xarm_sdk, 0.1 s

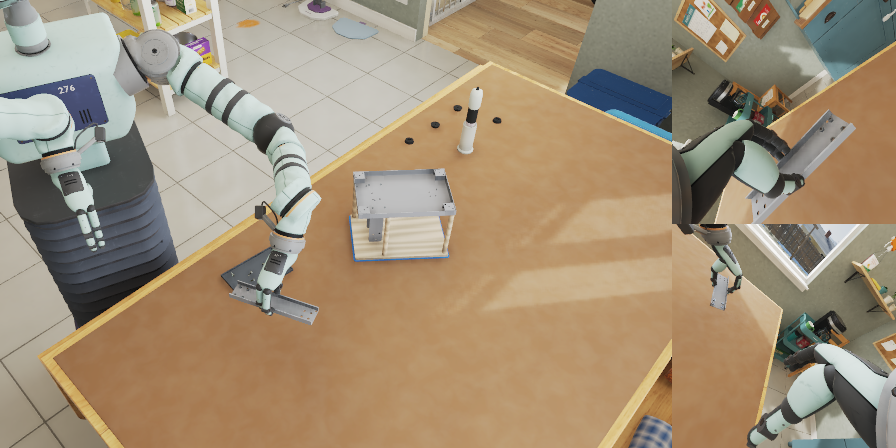R 406 6 1098, 0 0 -100, 100 0 0, 81, tips 13 -10 103, 18 89 104, 3 89 105. L 611 268 973, 0 0 -100, -68 74 0, 24, tips 13 -20 104, 18 -56 105, 4 -57 105. Base. Camera 1276 73 1892, -62 31 -72, 43 90 1
right.set_servo_cartesian([405.5, 5.9, 1097.6, 179.9, 0.1, 89.9])
right.set_gripper_position(850)
right.move_thumb(12.6, -10.3, 103.3)
right.move_index(17.8, 89.0, 104.3)
right.move_middle(3.4, 89.5, 105.3)
left.set_servo_cartesian([610.6, 267.6, 973.1, 180.0, -0.2, -137.4])
left.set_gripper_position(256)
left.move_thumb(12.9, -19.7, 104.3)
left.move_index(17.8, -56.2, 105.1)
left.move_middle(4.1, -56.8, 105.1)
base.move(0.0, 0.0, 0.0)

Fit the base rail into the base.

right.set_servo_cartesian([405.4, 1.8, 1097.6, 179.9, -0.1, 89.9])
left.set_servo_cartesian([610.5, 264.0, 974.5, 179.8, 0.0, -137.4])
left.set_gripper_position(98)
left.move_thumb(13.9, -35.7, 100.2)
left.move_index(17.2, -45.6, 102.0)
left.move_middle(3.4, -50.4, 102.9)
base.move(0.0, 13.8, 1.9)
